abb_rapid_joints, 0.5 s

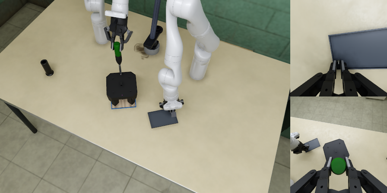R joints 23 -1 -41 108 30 55 113, 337 -32 1109, 52 12 -85, 21 -98 -1, 31. L joints 25 34 17 127 -12 26 -30, 367 289 792, -8 10 -99, 51 -85 -12, 10. Camera 1017 433 1987, -47 -22 -85, -43 90 1
T_ROB_R: MoveAbsJ [23.0,-1.0,-41.5,108.5,29.9,54.9,113.4], vmax, fine, tool0;
T_ROB_R: g_MoveTo 30.6;
T_ROB_L: MoveAbsJ [24.6,34.5,17.2,127.1,-11.7,25.6,-30.0], vmax, fine, tool0;
T_ROB_L: g_MoveTo 10.3;

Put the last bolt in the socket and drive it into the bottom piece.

T_ROB_R: MoveAbsJ [23.0,-0.8,-41.5,108.7,30.1,54.6,113.2], vmax, fine, tool0;
T_ROB_R: g_MoveTo 0.0;
T_ROB_L: MoveAbsJ [24.8,35.2,17.3,127.0,-11.7,25.4,-30.2], vmax, fine, tool0;
T_ROB_L: g_MoveTo 7.4;
